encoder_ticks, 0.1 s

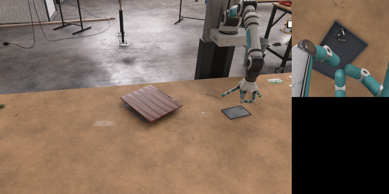R joints 13 59 66 -2 57 -5, 713 -162 77, -3 -1 -100, 99 -13 -3, 14, tips 0 -16 132, 112 -36 130, 9 12 132, -9 12 132, -112 -37 130. Torso joints 672. Base. Camera 1744 -885 864, -82 11 -56, 14 99 0
2201,2720,2794,2027,2696,1987,14,0,-16,132,112,-36,130,9,12,132,-9,12,132,-112,-37,130,672,0,0,2048

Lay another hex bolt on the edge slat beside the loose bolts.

2201,2717,2802,2024,2699,1790,15,0,-16,132,113,-37,130,10,13,132,-9,13,132,-113,-37,129,672,0,0,2048
